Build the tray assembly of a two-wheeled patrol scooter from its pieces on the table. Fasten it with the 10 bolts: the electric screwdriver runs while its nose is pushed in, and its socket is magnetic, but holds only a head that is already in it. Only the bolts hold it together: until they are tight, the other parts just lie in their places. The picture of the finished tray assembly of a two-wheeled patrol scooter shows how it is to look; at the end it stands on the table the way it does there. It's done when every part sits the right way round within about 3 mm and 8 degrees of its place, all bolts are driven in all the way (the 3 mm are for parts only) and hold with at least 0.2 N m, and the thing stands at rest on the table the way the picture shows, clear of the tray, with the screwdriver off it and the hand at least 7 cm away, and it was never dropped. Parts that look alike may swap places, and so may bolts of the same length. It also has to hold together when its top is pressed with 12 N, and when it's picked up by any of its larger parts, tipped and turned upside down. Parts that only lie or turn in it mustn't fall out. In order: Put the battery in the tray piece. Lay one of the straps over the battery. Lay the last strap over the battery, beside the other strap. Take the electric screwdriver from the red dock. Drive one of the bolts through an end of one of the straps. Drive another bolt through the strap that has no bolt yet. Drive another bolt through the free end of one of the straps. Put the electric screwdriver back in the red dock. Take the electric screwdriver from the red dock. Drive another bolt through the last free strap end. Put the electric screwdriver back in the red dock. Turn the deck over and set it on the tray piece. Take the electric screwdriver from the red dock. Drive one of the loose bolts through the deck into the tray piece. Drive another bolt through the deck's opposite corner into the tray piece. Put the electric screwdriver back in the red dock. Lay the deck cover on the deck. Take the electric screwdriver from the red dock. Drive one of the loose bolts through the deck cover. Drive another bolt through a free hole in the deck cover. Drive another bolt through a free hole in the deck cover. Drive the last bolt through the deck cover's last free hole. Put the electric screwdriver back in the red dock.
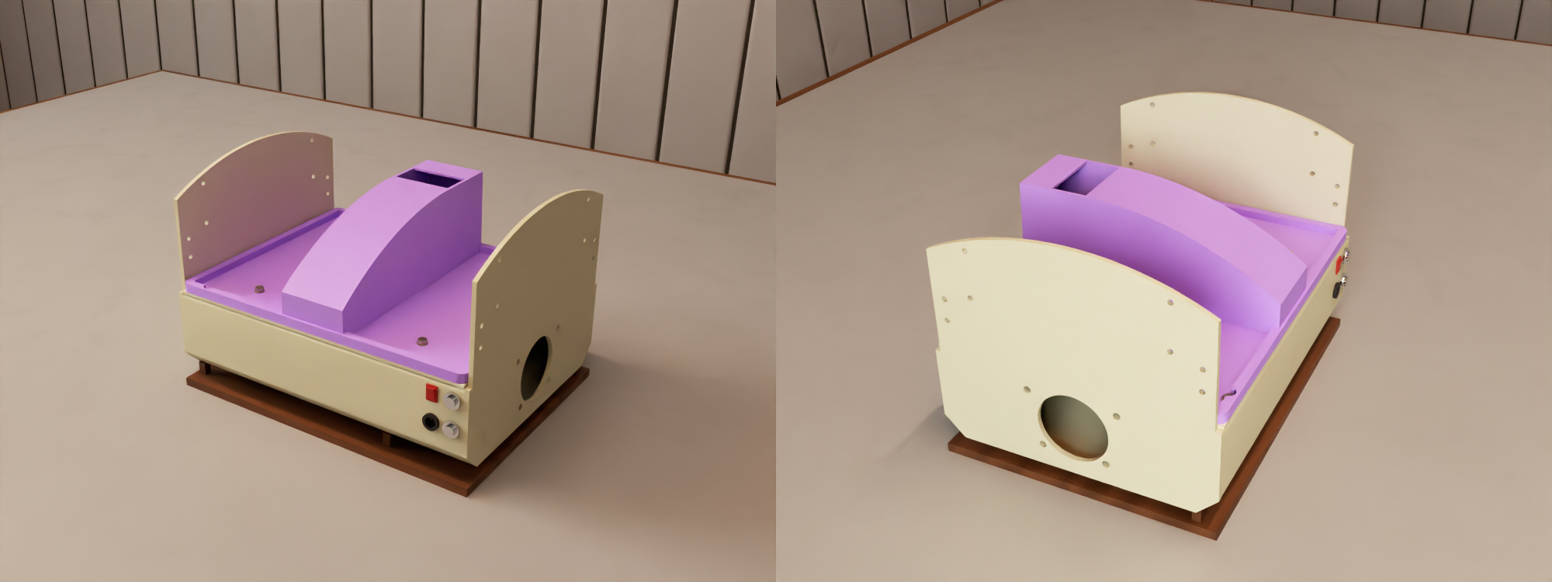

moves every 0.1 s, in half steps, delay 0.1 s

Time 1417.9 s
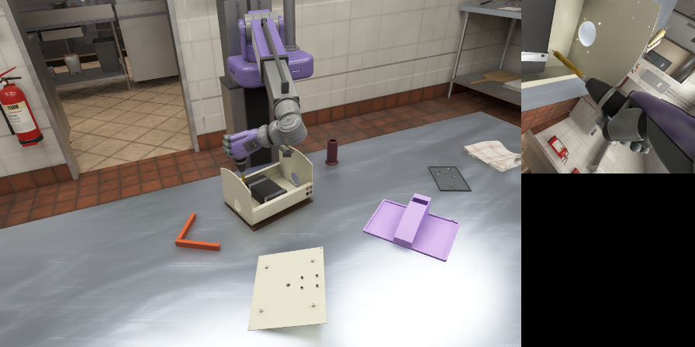C532 R470623499438518577428526436000t537565602i519531575m506529574r492526568l481528564e517597503

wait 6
Rm499501499
hold
hold
hold
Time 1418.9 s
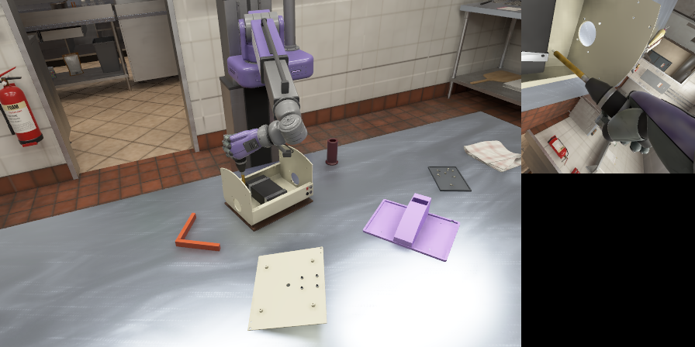C532 R470623499438518577428526436000t537565602i519531575m505529574r492526568l481528564e517597503

hold
Rm501500498
hold
hold
Rm500499498
hold
hold
Rm500500499
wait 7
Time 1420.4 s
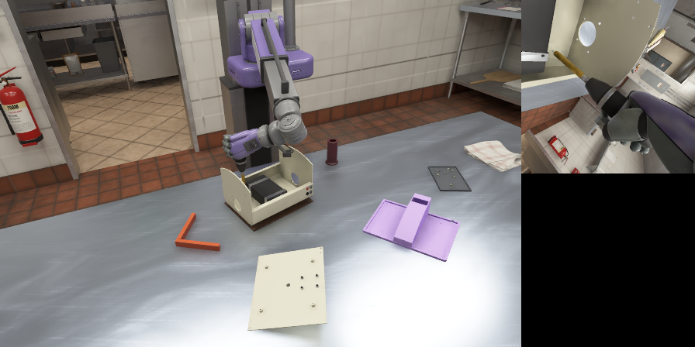C532 R470623499438518577428526436000t537565602i519531575m505529574r492526568l481528564e517597503

hold
hold
Rr499503485
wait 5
Rm500499499
hold
hold
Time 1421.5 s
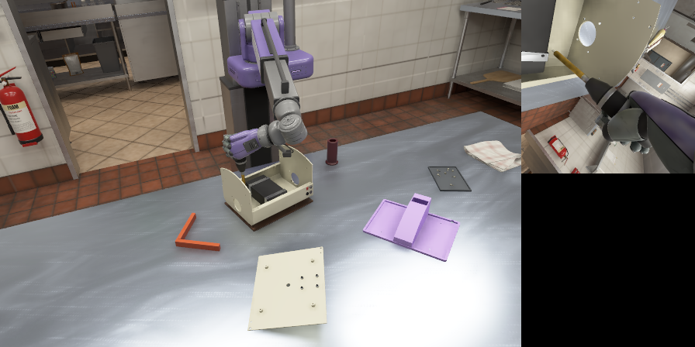C532 R470623499438518577428526436000t537565602i519531575m505528574r491526568l481528564e517597503

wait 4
Rm500500498
Rr500503484
hold
hold
hold
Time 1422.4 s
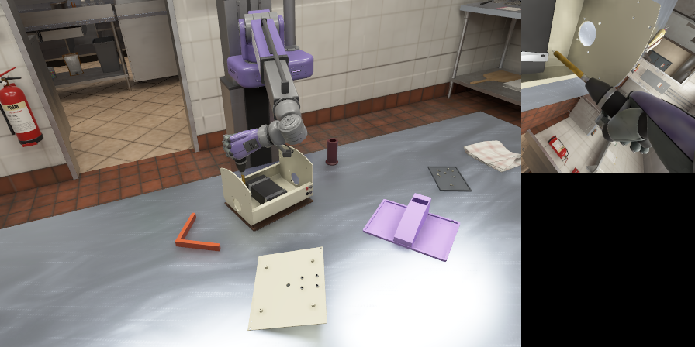C532 R470624499438518577428526436000t537565602i519531575m505529574r492526568l481528564e517597503

R499498503m500501499
R501502504
R504504505i500499477
R504506507
R504506507
R504506507
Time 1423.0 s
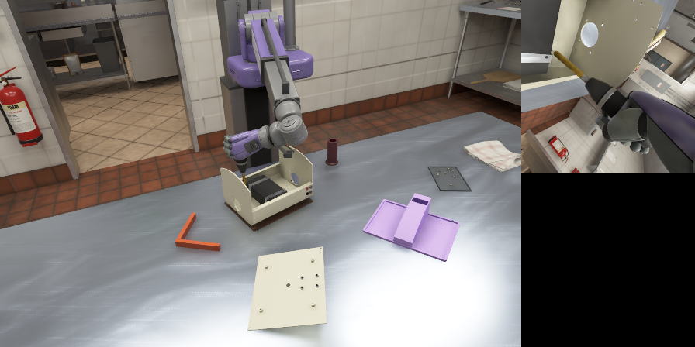C532 R471625500438518577428526436000t537565602i519531575m505529574r492526568l481528564e517599504

R506506506
R506506506m501500499
R506506504
R504508505
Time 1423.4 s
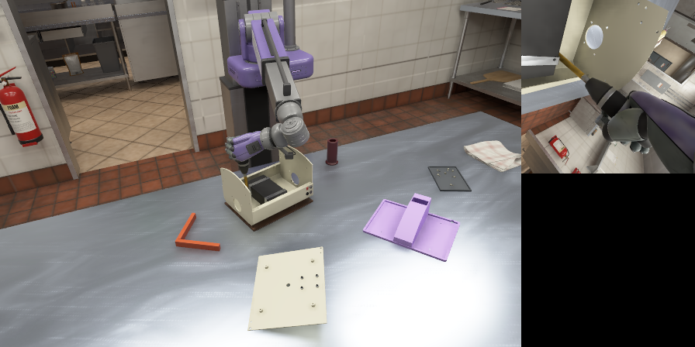C532 R472627501438518577428526436000t537565602i519531575m506529574r492526568l481528564e519600504

R501508504m500499499
R499508503
R499506503
R499506503
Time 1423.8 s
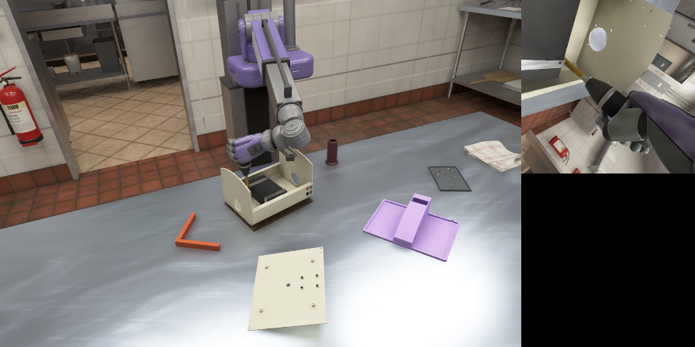C532 R473629501438518577428526436000t537565602i519531575m506529574r492526568l481528564e519602505

R501504502
R500504500
R498504501
R499504503i501499477
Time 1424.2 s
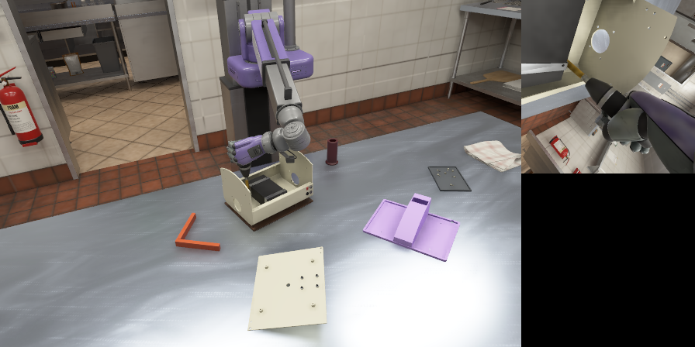C532 R473630501438518577428526436000t537565602i519531575m506529574r492526568l481528564e519603504

R499498503m499500498
hold
R500496500
hold
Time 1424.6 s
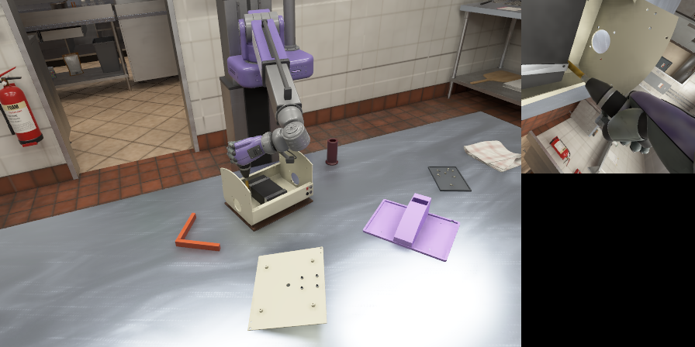C532 R473630501438519577428526436000t537565602i519531575m505529574r492526568l481528564e519603505

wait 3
Rm501500499
hold
hold
R499498503
R499500503
R499502503
hold
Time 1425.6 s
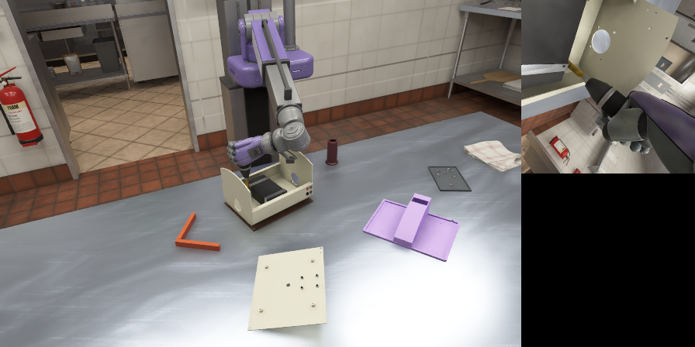C532 R473630501438518577428526436000t537565602i519531575m506529574r492526568l481528564e519603505

R499504503
R498504501
R498504501
hold
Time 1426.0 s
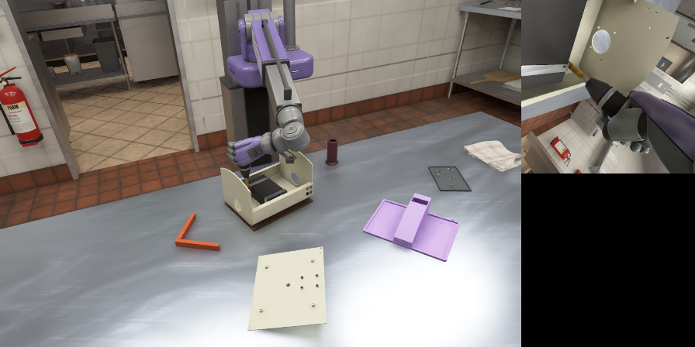C532 R472631502438519576428526436000t537565602i519531575m506529574r492526568l481528564e519603505

hold
hold
Rm499501499
hold
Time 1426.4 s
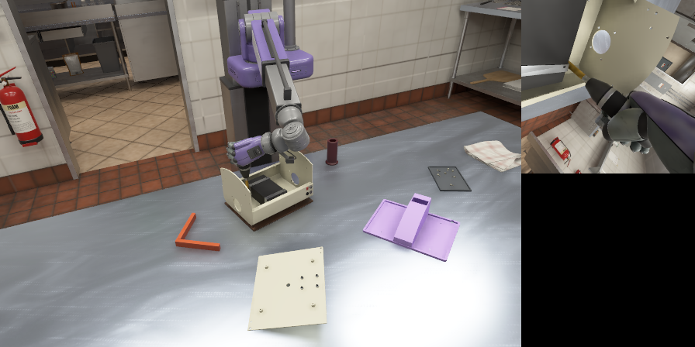C532 R472631502438520576428526435000t537565602i519531575m506529574r492526568l481528564e518603505

hold
hold
hold
hold
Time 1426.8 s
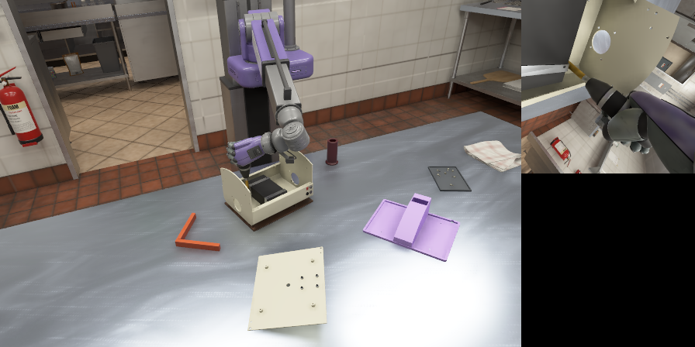C532 R472631502438520576428526435000t537565602i519531575m505529574r492526568l481528564e518603505

R501504502i500499477m501500499
hold
R498502501
R498502501m500499499
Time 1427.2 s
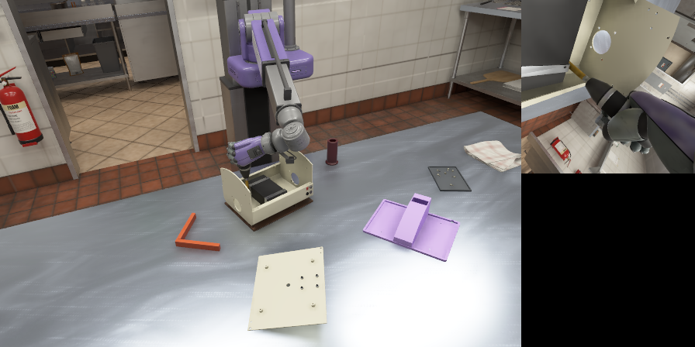C532 R472631502439520576428526435000t537565602i519531575m506529574r492526568l481528564e518603505

hold
hold
Rm500500498
hold
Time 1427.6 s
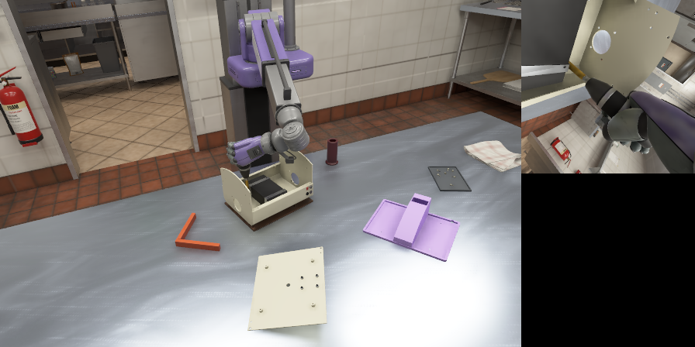C532 R472631502439520576428526435000t537565602i519531575m505529574r492526568l481528564e518603505

R500504500
hold
hold
R501502502i501499477
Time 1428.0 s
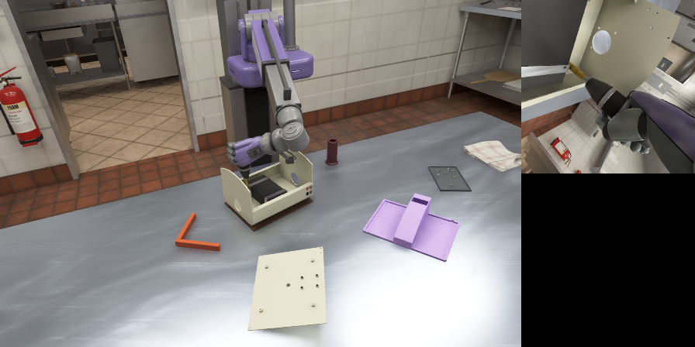C532 R472631502439520576428526435000t537565602i519531575m505529574r492526568l481528564e518603505

hold
Rr499503485
R500504500
hold
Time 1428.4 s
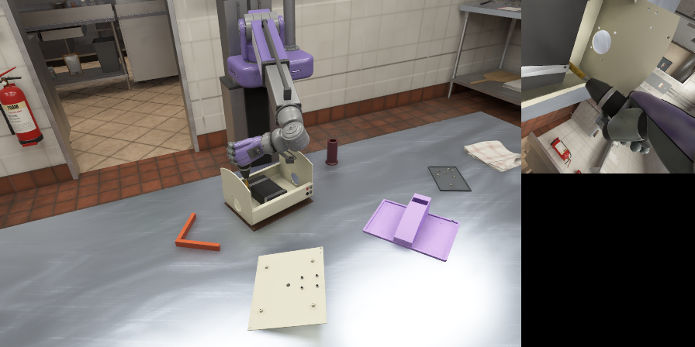C532 R472631502439520576428526435000t537565602i519531575m505529574r491526568l481528564e518603505

hold
hold
hold
Rm501500499r500503485
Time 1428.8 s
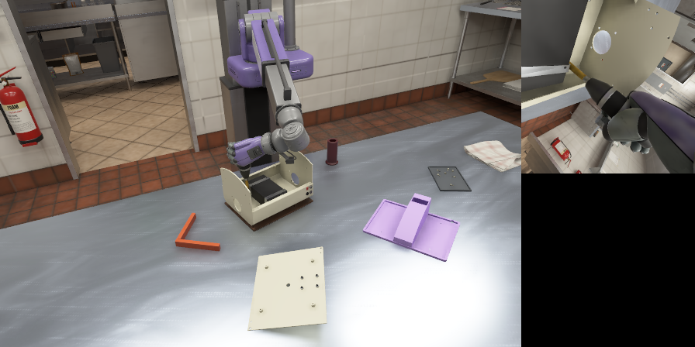C532 R472632502439520576428526435000t537565602i519531575m505529574r491526568l481528564e518604505

hold
hold
Rm500500499
hold
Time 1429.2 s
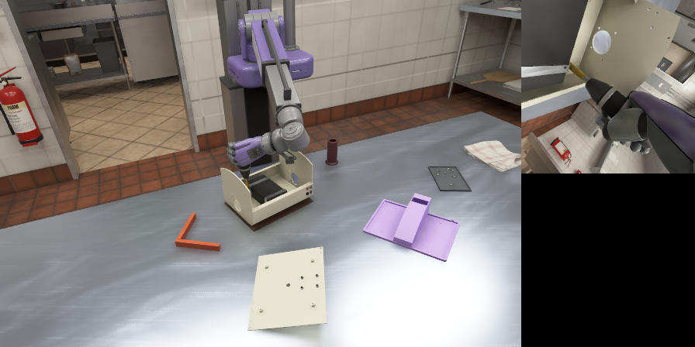C532 R472632502439520576428526435000t537565602i519531575m506529574r492526568l481528564e518604505

hold
hold
R500500500
R500494500
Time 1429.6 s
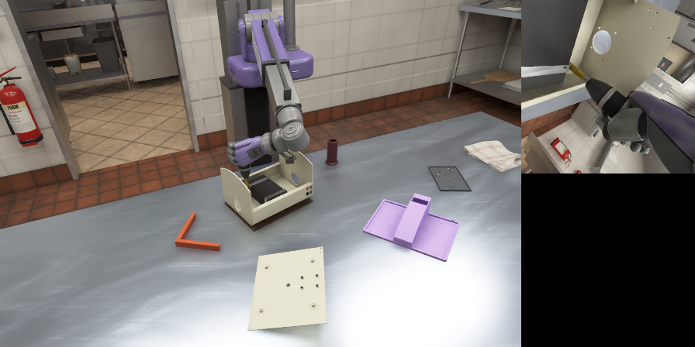C532 R472631502439520576428526435000t537565602i519531575m506529574r492526568l481528564e518603505

R502490499
R502492499
Rm499500499
R500496500
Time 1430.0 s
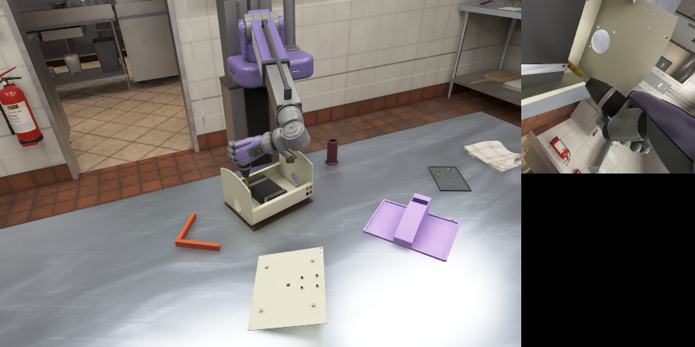C532 R473630501438518577428526436000t537565602i519531575m506529574r492526568l481528564e519603505

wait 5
Rm501500499
hold
hold
R499496503
R498494501
R499494498
hold
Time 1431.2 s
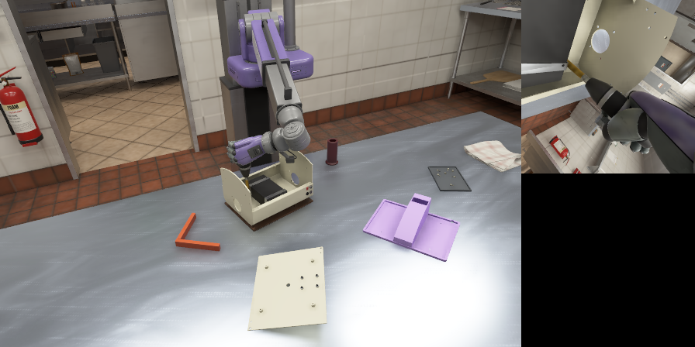C532 R473630501438518577428526436000t537565602i519531575m506529574r492526568l481528564e519603504

hold
R500498500
hold
hold
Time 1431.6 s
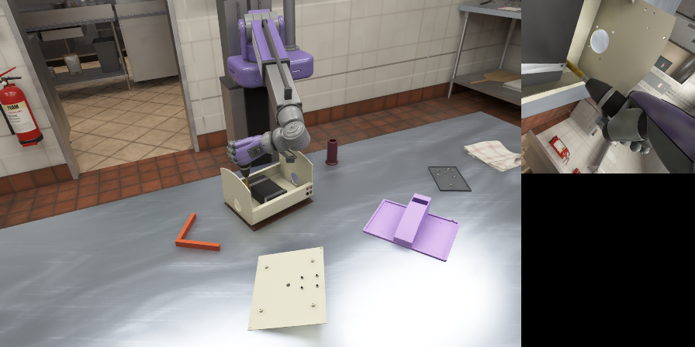C532 R473630501438518577428526436000t537565602i519531575m506529574r492526568l481528564e519603504

hold
hold
Rm499500499
hold
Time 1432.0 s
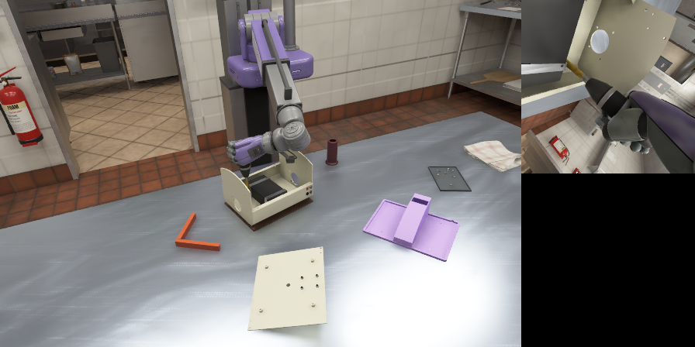C532 R473630501438518577428526436000t537565602i519531575m506529574r492526568l481528564e519603504

hold
R501500502
hold
R500502500
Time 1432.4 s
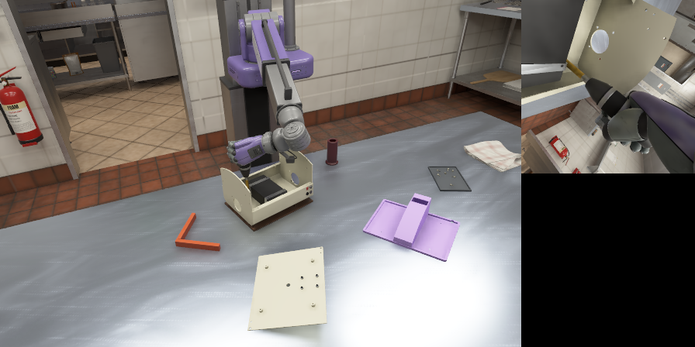C532 R473630501438518577428526436000t537565602i519531575m505529574r492526568l481528564e519603504

Rm501500499
R498500501
hold
hold
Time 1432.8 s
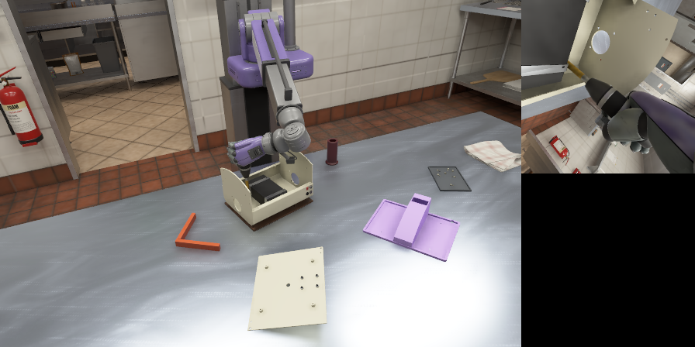C532 R473630501438518577428526436000t537565602i519531575m506529574r492526568l481528564e519603504

hold
hold
hold
hold
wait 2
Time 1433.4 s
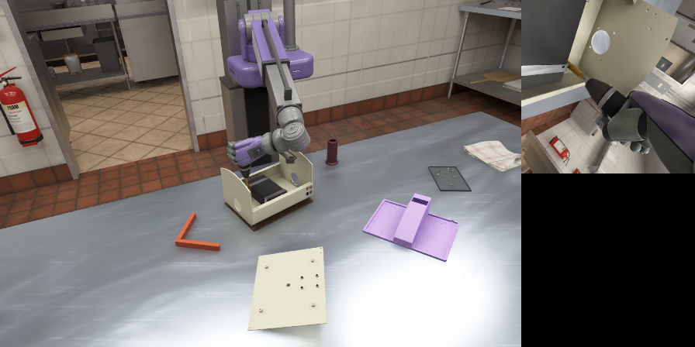C532 R473630501438518577428526436000t537565602i519531575m506529574r492526568l481528564e519603504

hold
hold
hold
hold
R500496500
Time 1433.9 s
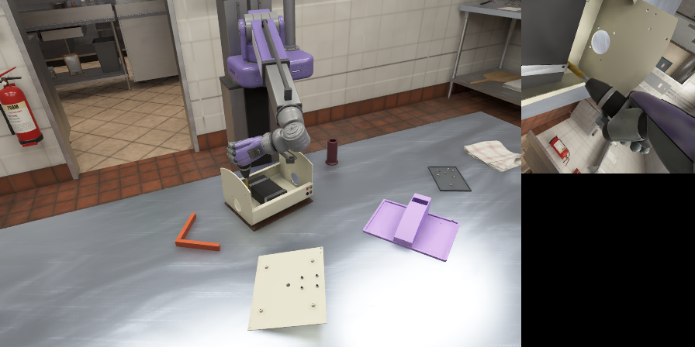C532 R473630501438518577428526436000t537565602i519531575m506529574r492526568l481528564e519603504

R501492502
R501492504r500503484
R500494506m499499499
hold
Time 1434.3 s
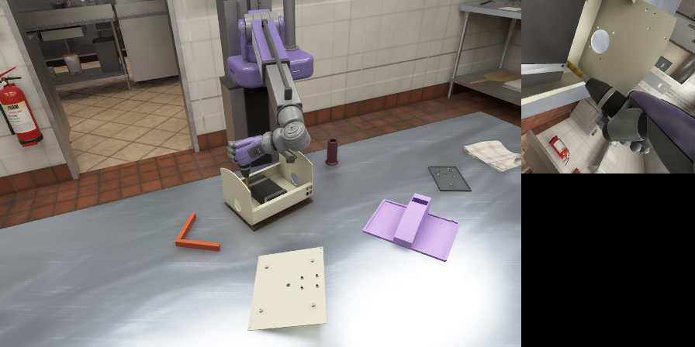C532 R473630501438518577428526436000t537565602i519531575m506529574r492526568l481528564e519603505

hold
hold
Ri500499477
Rm501500498
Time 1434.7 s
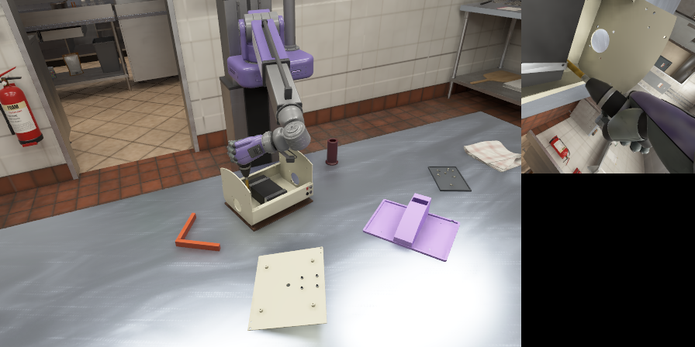C532 R473630501438518577428526436000t537565602i519531575m505528574r492526568l481528564e519603505

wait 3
R501498502m500501499
hold
R501500502
R499502503
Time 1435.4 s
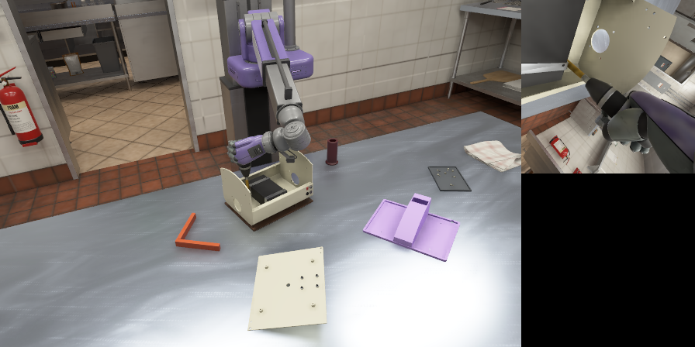C532 R473630502438518577428525436000t537565602i519531575m506529574r492526568l481528564e519603505

R499502503
hold
R501500502
hold
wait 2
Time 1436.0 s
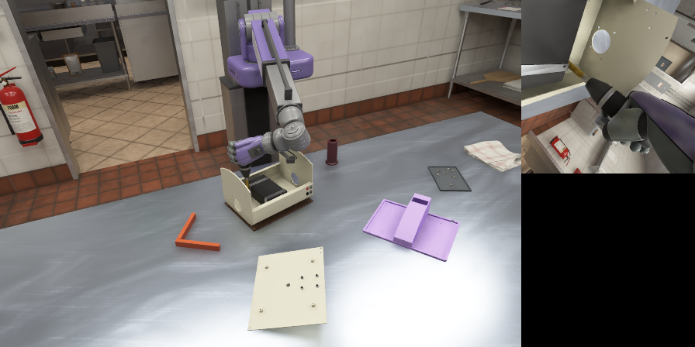C532 R473631502438519577428525436000t537565602i519531575m506529574r492526568l481528564e519603505

Rm500500499
hold
Ri501499477
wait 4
R498498501
R498494501
R498490501
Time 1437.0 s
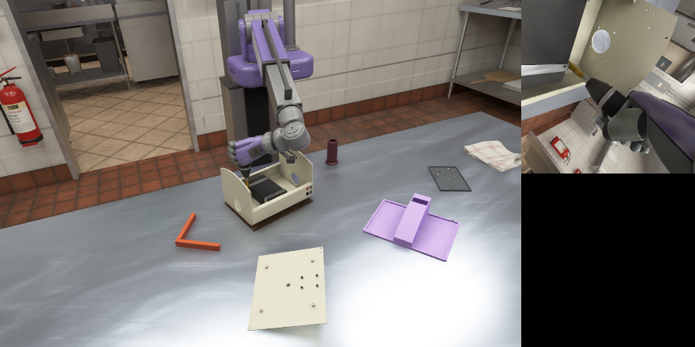C532 R473631502438519577428525436000t537565602i519531575m505529574r492526568l481528564e519603505

R498490501
R496494501m500499499
hold
R496498501
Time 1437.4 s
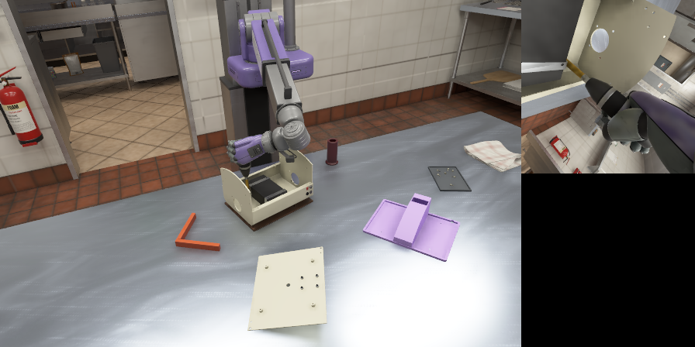C532 R473630501438518577428526436000t537565602i519531575m505529574r492526568l481528564e519602505

hold
hold
hold
Rm500500498
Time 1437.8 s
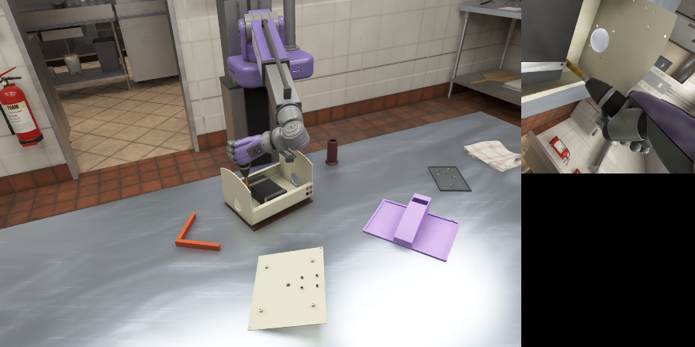C532 R472630501438518577428526436000t537565602i519531575m505528574r492526568l481528564e518602505

hold
hold
hold
Rm500501499
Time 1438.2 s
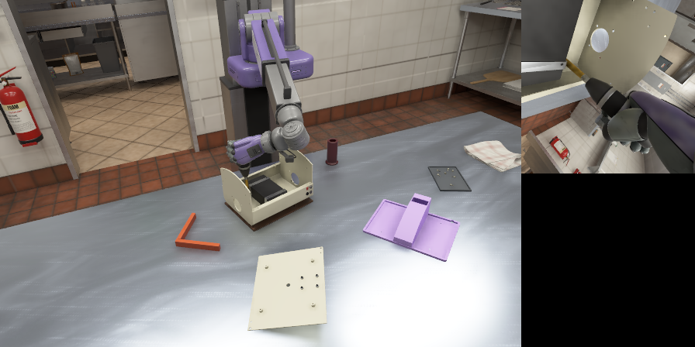C532 R472630501438518577428526436000t537565602i519531575m505528574r492526568l481528564e518602505

R499500503
R499502503
hold
R498500501
